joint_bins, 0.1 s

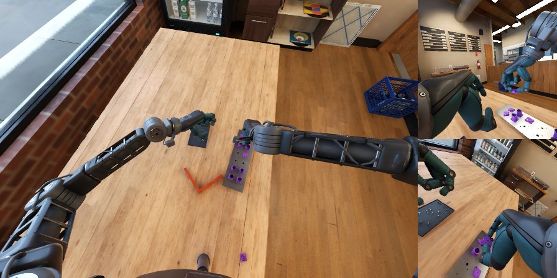R joints 102 42 -117 120 51 -63 95, 500 -107 133, -4 7 -100, 100 -2 -4, 8, tips 18 30 107, 18 63 108, 7 43 67, -10 42 60. L joints 29 45 -44 111 81 -30 2, 509 33 159, 2 -68 -73, -74 48 -47, 17, tips 17 -24 107, 17 -69 108, 7 -44 74, -10 -40 66. Torso joints 302. Base. Head 7 65. Camera 220 8 684, 42 5 -91, 12 -99 0

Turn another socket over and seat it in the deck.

127 130 125 129 124 136 116 12 128 128 128 128 128 128 128 128 128 128 128 128 132 128 126 129 122 121 134 44 128 128 128 128 128 128 128 128 128 128 128 128 128 128 128 128 128 128
